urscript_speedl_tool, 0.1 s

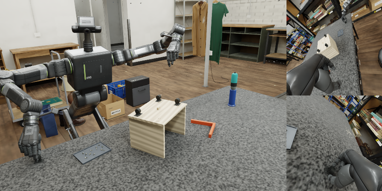R -490 572 816, 0 100 0, 16 0 -99, 15, tips 15 25 124, 16 66 125, 6 43 74, -10 40 66, -21 39 60. L 161 315 1381, 0 100 0, 42 0 91, 22, tips 15 -21 124, 15 -72 126, 7 -44 74, -10 -40 66, -22 -39 59. Base. Camera 600, -2 35 94, 100 4 0

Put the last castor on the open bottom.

speedl(in_tool([0.000, 0.000, 0.000, 0.00, 0.00, 0.00]), a=5) # right
rq_move(228) # right
set_thumb([0.001, 0.026, 0.001]) # right
set_index([0.001, -0.027, 0.004]) # right
set_middle([0.000, 0.000, 0.000]) # right
set_ring([0.000, 0.000, 0.000]) # right
set_little([0.000, 0.000, 0.000]) # right
speedl(in_tool([0.000, 0.000, 0.000, 0.00, 0.00, 0.00]), a=5) # left
rq_move(198) # left
set_thumb([0.000, 0.000, 0.000]) # left
set_index([0.000, 0.000, 0.000]) # left
set_middle([0.000, 0.000, 0.000]) # left
set_ring([0.000, 0.000, 0.000]) # left
set_little([0.000, 0.000, 0.000]) # left
set_base([0.000, 0.000, 0.00])
